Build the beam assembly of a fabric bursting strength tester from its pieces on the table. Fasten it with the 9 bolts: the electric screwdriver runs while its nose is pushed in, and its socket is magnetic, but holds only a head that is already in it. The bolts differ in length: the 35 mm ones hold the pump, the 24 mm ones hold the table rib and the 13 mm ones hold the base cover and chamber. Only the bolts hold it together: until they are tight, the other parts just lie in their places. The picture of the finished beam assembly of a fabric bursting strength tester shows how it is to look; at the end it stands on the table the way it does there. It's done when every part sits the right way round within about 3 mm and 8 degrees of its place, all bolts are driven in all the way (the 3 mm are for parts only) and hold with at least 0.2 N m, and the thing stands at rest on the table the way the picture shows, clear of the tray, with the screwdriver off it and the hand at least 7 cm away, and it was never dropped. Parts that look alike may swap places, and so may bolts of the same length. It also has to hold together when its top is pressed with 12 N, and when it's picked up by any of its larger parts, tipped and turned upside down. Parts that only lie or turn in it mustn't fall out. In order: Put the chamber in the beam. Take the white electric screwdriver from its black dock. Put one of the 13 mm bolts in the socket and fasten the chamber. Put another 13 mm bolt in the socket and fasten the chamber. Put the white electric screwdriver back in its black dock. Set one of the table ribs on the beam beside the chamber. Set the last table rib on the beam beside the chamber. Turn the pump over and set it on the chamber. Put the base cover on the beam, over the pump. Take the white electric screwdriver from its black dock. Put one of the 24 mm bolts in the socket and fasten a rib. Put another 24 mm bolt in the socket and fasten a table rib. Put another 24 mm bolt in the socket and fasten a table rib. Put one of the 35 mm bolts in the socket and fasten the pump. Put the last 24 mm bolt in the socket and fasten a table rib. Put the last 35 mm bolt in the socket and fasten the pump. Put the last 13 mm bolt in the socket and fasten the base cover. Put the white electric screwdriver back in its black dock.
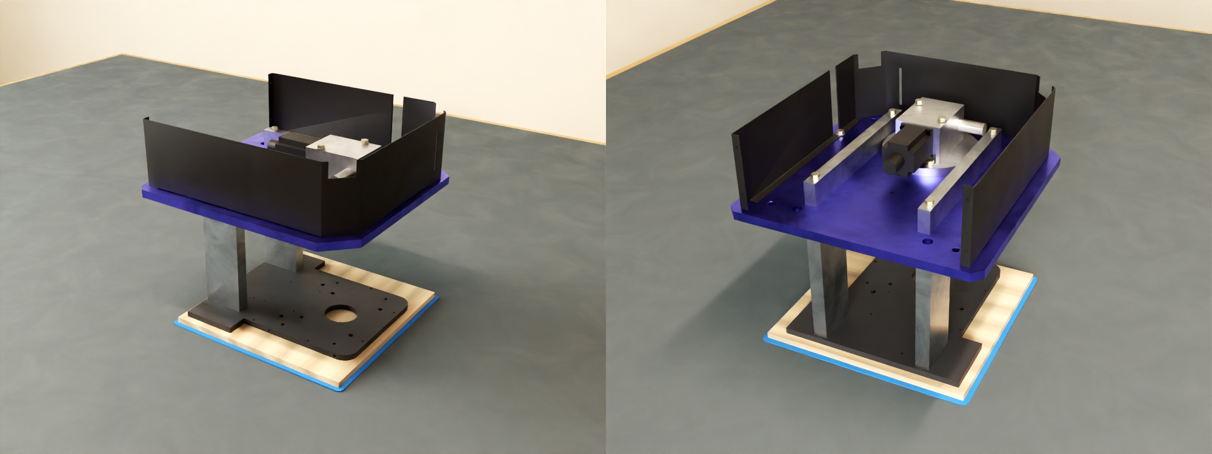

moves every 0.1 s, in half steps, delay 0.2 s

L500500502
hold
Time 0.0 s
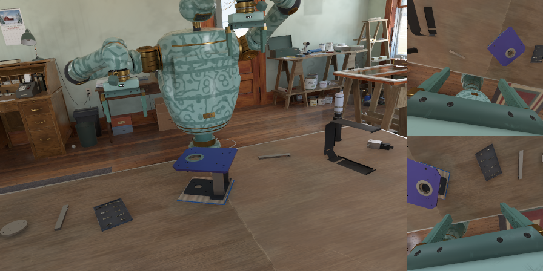C520 R429564482500600500404500473110e376526528 L536522506499600500404499473110e585480557

R500498502
L500498500
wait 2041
B500497500
B500491500
B501482500
B501474500
B501467500
B501461500
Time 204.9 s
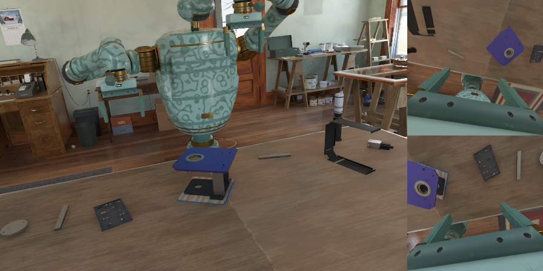C520 R424564481500600500404500473110e369526526 L531522504499600500404499473110e578480555

B502455500
B502450500
B502449500
B502447500
B501447500
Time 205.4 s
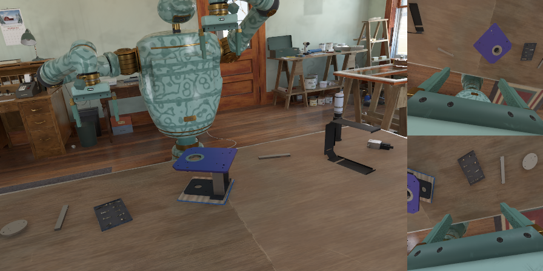C520 R401564473500600500404500473110e345526518 L507522497499600500404499473110e554480547

B501449500
B502452500
B502455500
B501462500
B501468500
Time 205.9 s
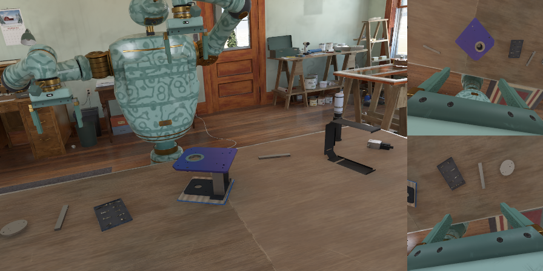C520 R374564465500600500404500473110e319526510 L481522488499600500404500473110e528480539

B501476500
B501483500
B500492500
hold
hold
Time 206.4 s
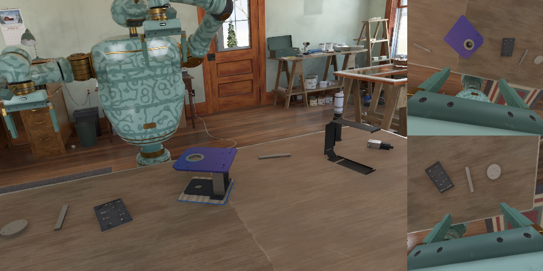C520 R361564460501600500404501473110e307526507 L467522484500600501404500473110e517480536

hold
hold
hold
hold
hold
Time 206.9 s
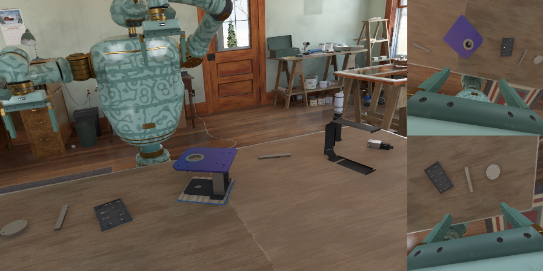C520 R361564461500600500404500473110e307526507 L467522484499600500404499473110e517480536

hold
hold
hold
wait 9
R496506498
R492514492500500500497
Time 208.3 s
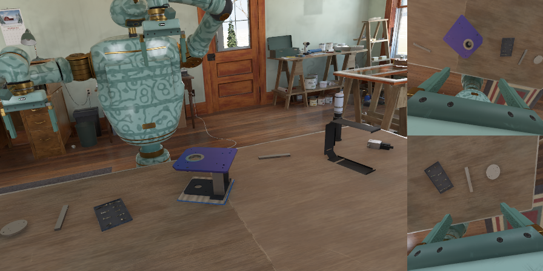C520 R361564461500600500404500473110e307526507 L467522484499600500404499473110e517480536

R484530482
R476546472500500500495
R468562464500502500500
R462572460498502500495
R458580458
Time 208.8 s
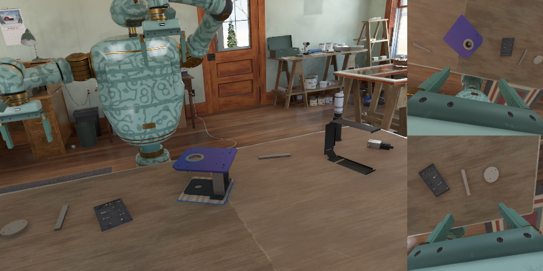C520 R356574454500600501403501474102e307530507 L468522484499600500404499473110e517480536

R458580458498502500496
R462580460
R468582462
R470584466
R468586468498502500500
